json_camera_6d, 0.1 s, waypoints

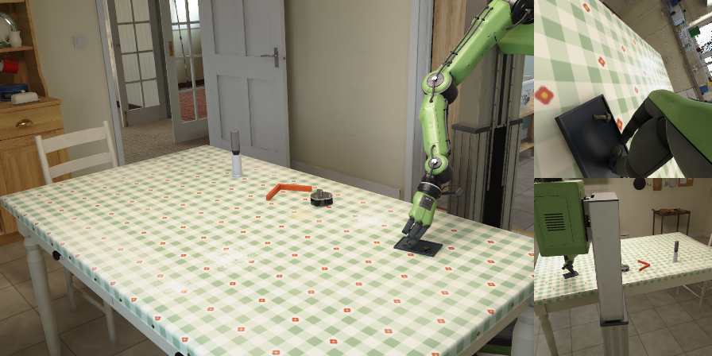R 400 179 1510, -36 84 41, -28 32 -91, 9, tips 15 29 124, 15 64 125, 6 44 74, -10 40 66. Base. Camera 686, -5 -95 -32
{"arm": {"position": [0.400, 0.179, 1.510], "rotation": [0.888, 0.443, -0.119, -0.280, 0.317, -0.906], "gripper": 0.009, "thumb": [0.015, 0.029, 0.124], "index": [0.015, 0.064, 0.125], "middle": [0.006, 0.044, 0.074], "ring": [-0.010, 0.040, 0.066]}, "base": [0.000, 0.000, 0.000]}

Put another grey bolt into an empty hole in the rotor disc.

{"arm": {"position": [0.400, 0.179, 1.508], "rotation": [0.889, 0.443, -0.119, -0.279, 0.315, -0.907], "gripper": 0.010, "thumb": [0.015, 0.030, 0.124], "index": [0.015, 0.065, 0.125], "middle": [0.006, 0.044, 0.073], "ring": [-0.010, 0.040, 0.066]}, "base": [0.000, 0.000, 0.001]}
